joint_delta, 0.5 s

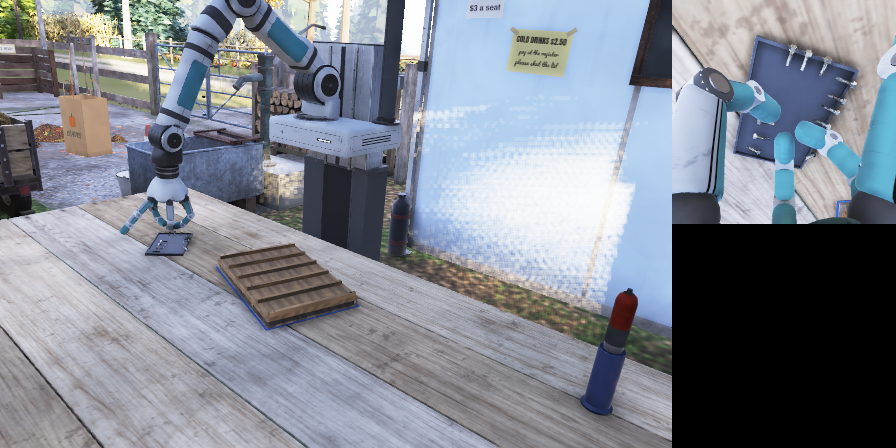R joints 8 46 109 -8 25 -101, 549 -83 801, 1 -6 -100, -17 98 -6, 20, tips 0 -18 132, 111 -37 130, 10 15 133, -10 15 133, -113 -37 129. Torso joints 715. Base. Camera 1206 1059 1293, -72 -60 -34, -65 75 5

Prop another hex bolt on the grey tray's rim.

R479525460500473095501t500500500i501500499m500500500r500500500l500500500 B500500500
